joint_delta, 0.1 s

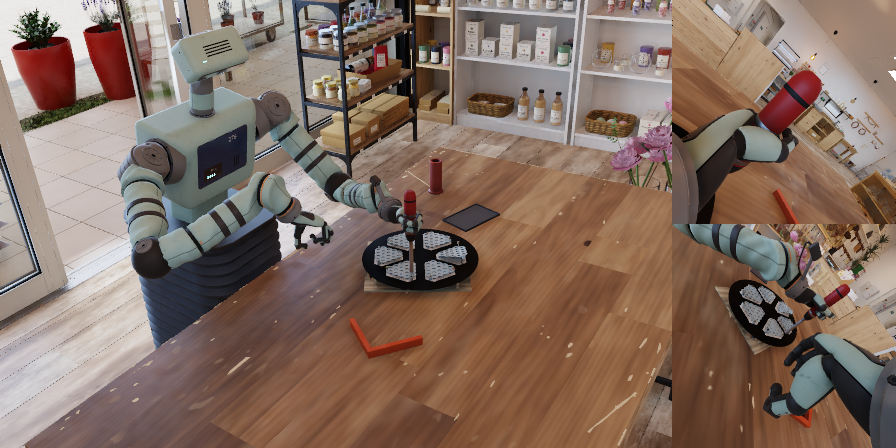R joints 64 53 -38 115 95 -88 42, 503 -100 169, 0 0 -100, 64 77 0, 18, tips 14 18 91, 14 60 92, 5 36 62. L joints 46 19 -20 89 25 -31 114, 680 33 197, 43 -90 -3, -90 -43 8, 0, tips 29 -53 86, 16 -30 59, 5 -29 58. Torso joints 187. Base. Camera 1436 -1172 1007, -55 68 -48, 80 59 -7

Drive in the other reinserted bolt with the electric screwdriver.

R500500500500500500500501t500500500i500500500m500500500 L501501500501501496500500t499498499i501490488m500490489 B500500500
